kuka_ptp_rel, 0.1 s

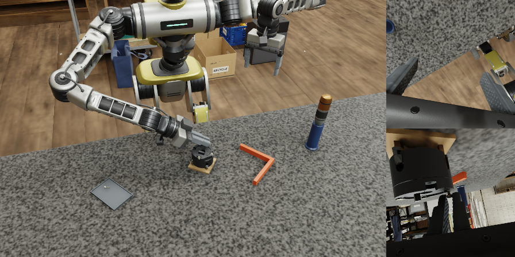R joints 67 40 -94 101 -71 22 -48, 432 22 79, 13 85 -51, -99 14 0, 8. L joints 127 67 -105 129 -67 96 16, 314 249 268, 0 0 -100, -71 -71 0, 96. Torso joints 369. Base. Camera 1242 -236 842, -74 20 -64, 25 97 1

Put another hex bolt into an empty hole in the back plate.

R: PTP_REL {A1 0.05, A2 -0.02, A3 -0.06, A4 0.04, A5 -0.09, A6 -0.06, A7 0.12}
R: GRIP(0.2)
